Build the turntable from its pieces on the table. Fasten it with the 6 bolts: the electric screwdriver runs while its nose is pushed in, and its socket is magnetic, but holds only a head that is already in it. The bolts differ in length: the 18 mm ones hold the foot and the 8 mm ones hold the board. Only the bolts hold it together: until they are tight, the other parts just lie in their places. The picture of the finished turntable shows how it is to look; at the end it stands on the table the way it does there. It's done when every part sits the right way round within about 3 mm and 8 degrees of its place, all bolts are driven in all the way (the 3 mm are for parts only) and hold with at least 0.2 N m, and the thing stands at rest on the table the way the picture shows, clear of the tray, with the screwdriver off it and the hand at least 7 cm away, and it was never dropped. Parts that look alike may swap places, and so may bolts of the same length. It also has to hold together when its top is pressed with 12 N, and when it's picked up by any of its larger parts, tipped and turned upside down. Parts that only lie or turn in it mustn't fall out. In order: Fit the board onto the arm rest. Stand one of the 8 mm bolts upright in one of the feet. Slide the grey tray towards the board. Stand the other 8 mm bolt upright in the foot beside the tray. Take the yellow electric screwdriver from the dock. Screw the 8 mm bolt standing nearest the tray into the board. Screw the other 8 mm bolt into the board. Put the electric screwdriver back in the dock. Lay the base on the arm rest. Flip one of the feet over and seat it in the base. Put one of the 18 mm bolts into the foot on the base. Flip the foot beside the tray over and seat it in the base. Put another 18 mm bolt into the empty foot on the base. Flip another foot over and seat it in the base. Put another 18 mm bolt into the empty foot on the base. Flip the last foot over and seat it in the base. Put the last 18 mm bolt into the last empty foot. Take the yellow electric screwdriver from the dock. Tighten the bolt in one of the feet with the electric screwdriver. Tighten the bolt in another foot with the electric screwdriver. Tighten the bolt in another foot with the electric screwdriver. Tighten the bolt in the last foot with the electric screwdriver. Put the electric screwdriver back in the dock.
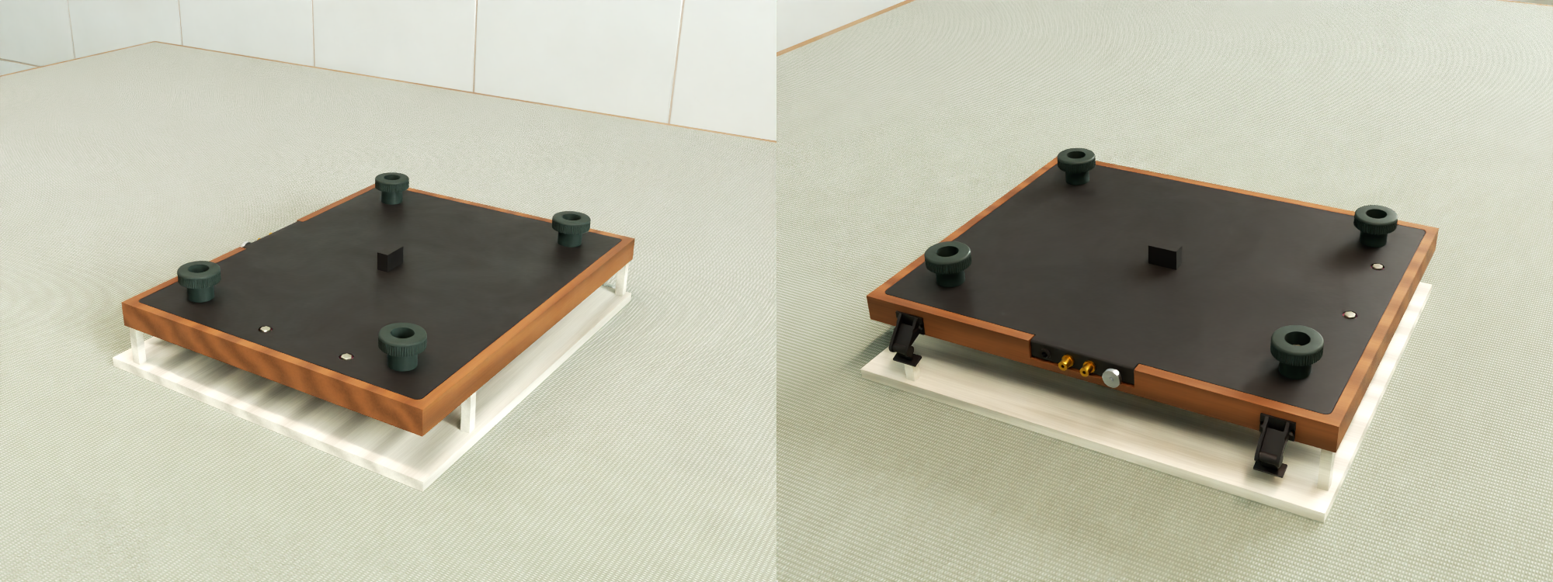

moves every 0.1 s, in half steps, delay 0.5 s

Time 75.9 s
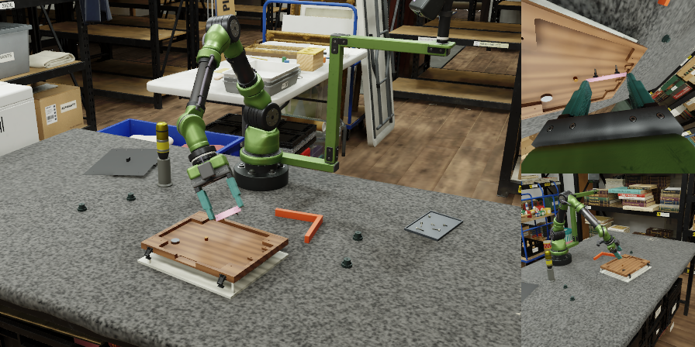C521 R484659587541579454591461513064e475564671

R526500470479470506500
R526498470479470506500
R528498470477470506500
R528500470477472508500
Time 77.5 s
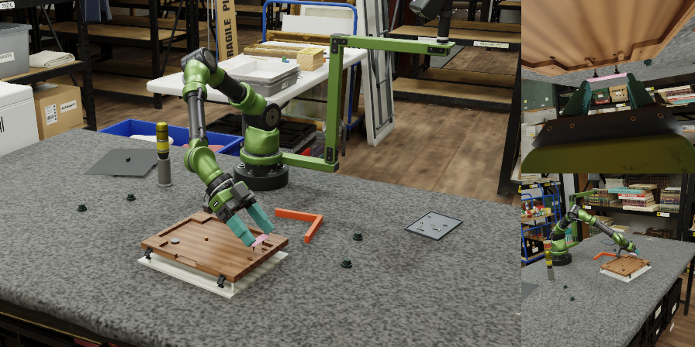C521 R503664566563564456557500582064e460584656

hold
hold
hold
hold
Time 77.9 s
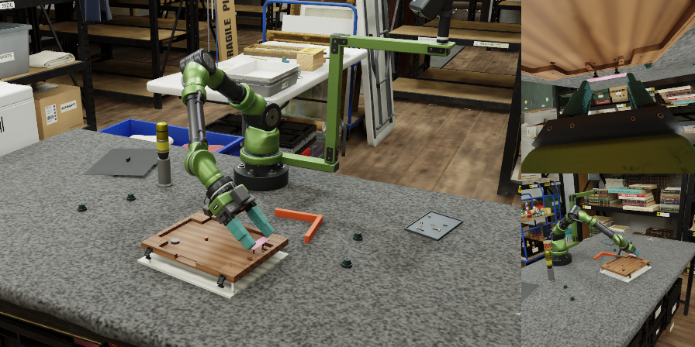C521 R503665566563564456557500582064e460585655

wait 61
R500502500
R502504500500498500500
R502508500
R500508500
R500508500
R500506500
R500504500
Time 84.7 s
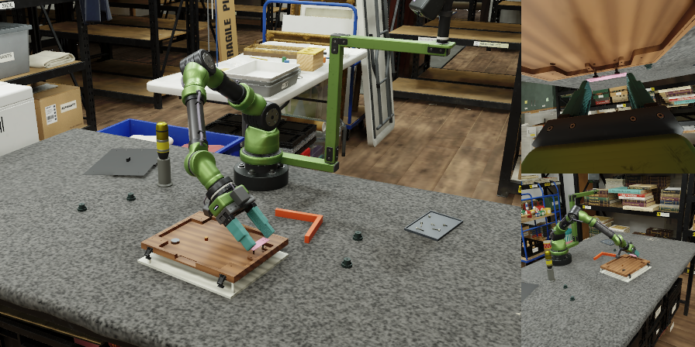C521 R503666566563564457556500583064e460585655

hold
R500502500
R500504500
hold
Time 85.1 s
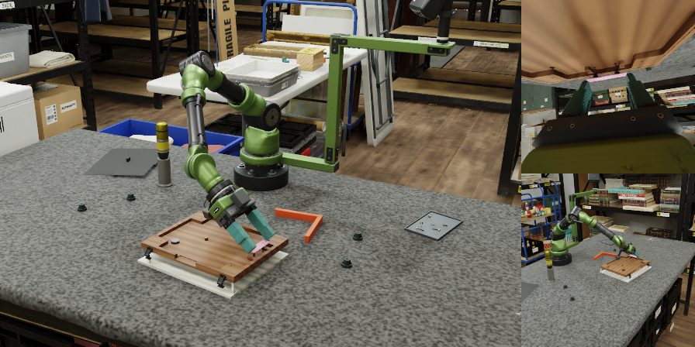C521 R503667566563564457556500583064e459587654

R498502498
hold
R500500500
R500498502
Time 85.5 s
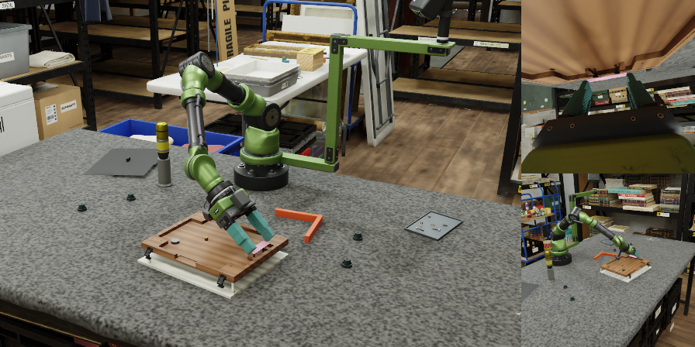C521 R503668566563564457556500583064e459587654

R502498502
hold
hold
R500502500
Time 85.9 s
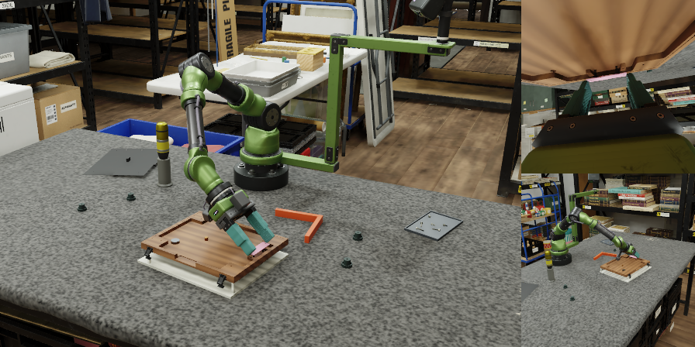C521 R503668566563564457556500583064e459587654

hold
hold
hold
hold
hold
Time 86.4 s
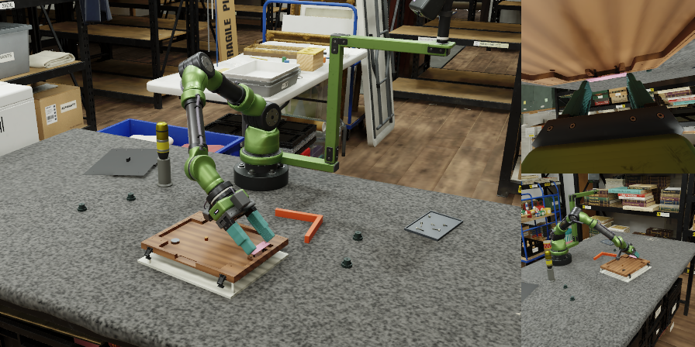C521 R503668566563564457556500583064e459587654

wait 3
R500502500
R498506500
R500508500
R500506498
R500506500
R500506500
R500504500
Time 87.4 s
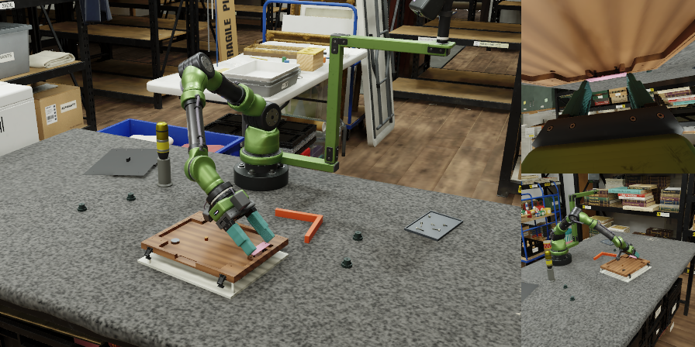C521 R503669566563564457556500583064e459587654

R500502500
R500502500
hold
hold
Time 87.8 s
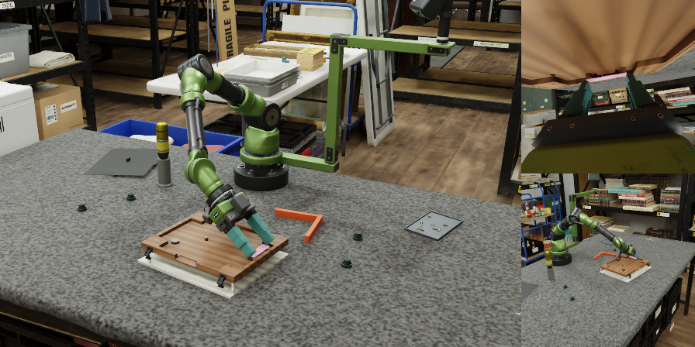C521 R503670566563564457556500583064e459588654

hold
hold
hold
R500500500500500500514
R500500500500500500503
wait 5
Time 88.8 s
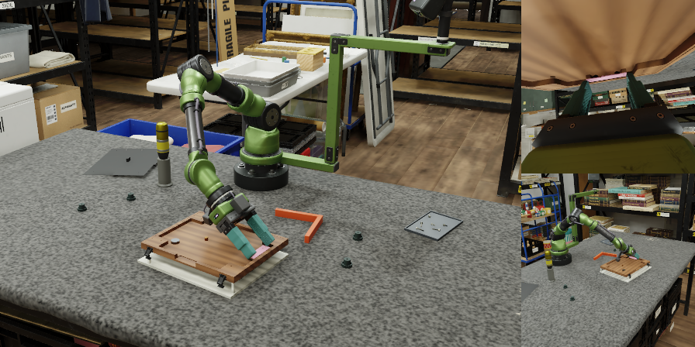C521 R503671566563564457556500583064e458589653

hold
hold
hold
hold
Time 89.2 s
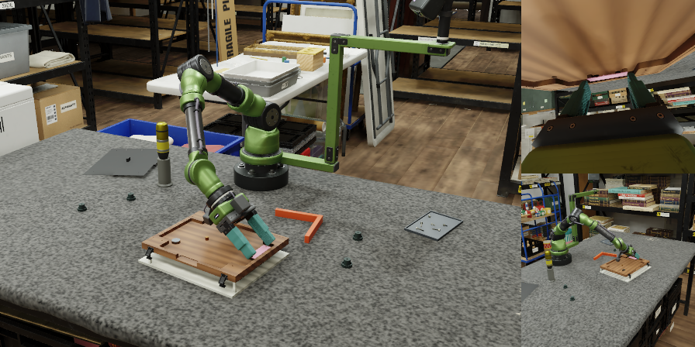C521 R503671566564564457556500583067e458589653

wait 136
R500496500500502500500
R502482500502504502500
R512472507504508506500
R527474516507516511500
R536484523511524515500
R542492525515530515500
R542496527517530515500
R542498527517530515500
